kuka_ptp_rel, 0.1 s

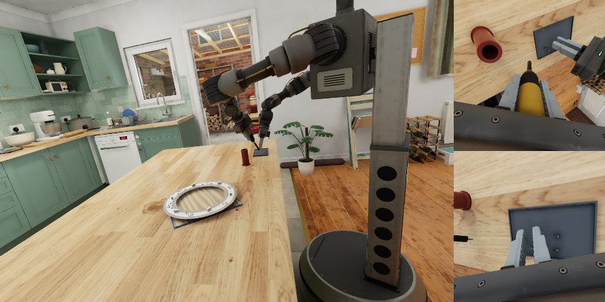R joints 67 22 -97 75 -46 -1 -77, 563 -87 41, 7 44 -90, 58 -75 -32, 13. L joints 74 27 -88 91 -60 5 -29, 518 70 161, -9 -51 -86, 3 -86 51, 30. Torso joints 803. Base. Camera -186 1061 440, 65 -71 -28, -76 -63 -15

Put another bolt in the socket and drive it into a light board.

R: PTP_REL {A1 -0.10, A2 -1.43, A3 0.94, A4 -1.74, A5 -3.05, A6 -1.21, A7 8.98}
L: PTP_REL {A1 -0.26, A2 2.86, A3 -0.12, A4 4.31, A5 -0.57, A6 -1.56, A7 0.93}
L: GRIP(1.3)
SET_torso({t1 1.2})
